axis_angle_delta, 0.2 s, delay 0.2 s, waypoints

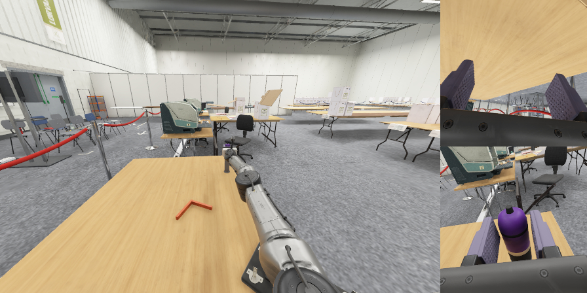R 200 -1094 970, 18 -98 5, -98 -18 0, 42. L 422 293 910, 25 -43 -87, 87 50 0, 94. Base. Head -85 19. Camera 168 -93 1327, 8 -94 -33, -100 -9 0

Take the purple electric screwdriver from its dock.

right position: 0.0 0.0 0.0; gripper: 2.6
left position: 0.0 0.0 0.0; rotation: -0.91 0.22 0.36 0.9
base: 0.0 0.0 0.0
